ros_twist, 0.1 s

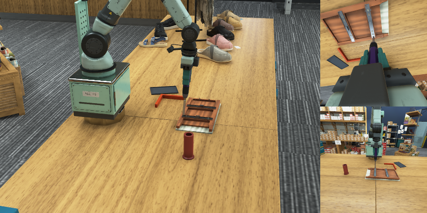R 395 22 209, -6 0 -100, -2 -100 0, 27. Camera 688 -1697 901, -21 88 -43, 97 23 -1

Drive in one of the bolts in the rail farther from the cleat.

twist: {linear: {x: 0.002, y: -0.005, z: -0.008}, angular: {x: 0.00, y: 0.00, z: 0.00}}
gripper: {position: 0.000}
